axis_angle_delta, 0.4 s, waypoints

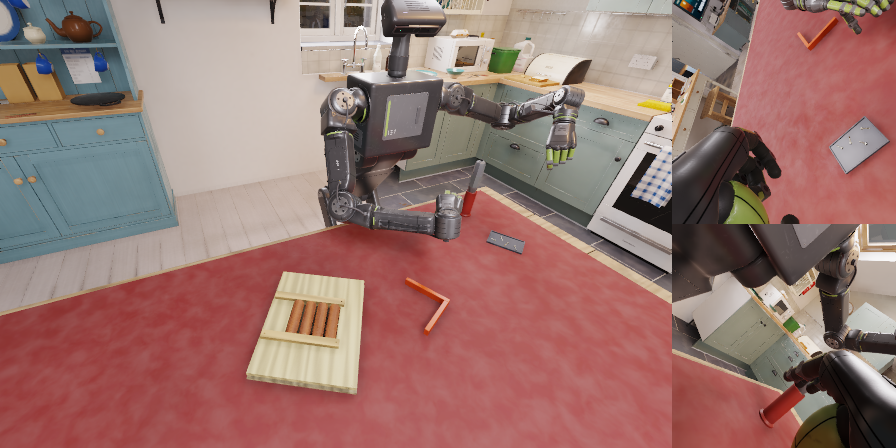R 333 34 112, -34 51 -79, -65 48 59, 96, tips 15 -12 123, 21 104 125, 4 106 125, -12 106 122, -28 105 102. L 405 382 250, 17 13 -98, -53 85 2, 22, tips 16 -21 107, 17 -72 108, 6 -44 74, -10 -40 66, -21 -39 59. Base. Camera 945 -668 681, -72 37 -58, 43 90 3

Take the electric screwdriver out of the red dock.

right position: -4.2 -3.2 3.1; rotation: 0.76 0.63 -0.16 28.2; thumb: 0.0 0.0 0.0; index: 0.0 0.2 0.0; ring: 0.0 0.0 0.0; little: 0.0 0.0 0.0
left position: 0.0 0.0 0.0; gripper: 2.2; index: 0.0 0.0 0.0; middle: 0.0 0.0 0.0; ring: 0.0 0.0 -0.1; little: 0.0 0.0 0.0
base: 0.0 0.0 0.0
